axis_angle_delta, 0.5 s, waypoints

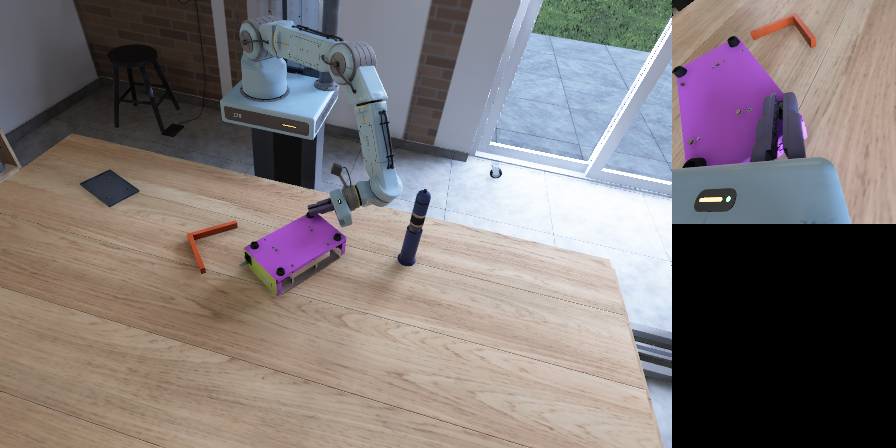R 523 319 87, 48 -85 -24, -87 -49 0, 6. Base. Camera 1326 542 825, -71 -14 -69, -26 96 7

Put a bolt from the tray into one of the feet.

position: 0.0 0.0 0.0; rotation: -0.88 -0.48 0.01 1.0; gripper: 2.1
base: 0.0 0.0 0.0
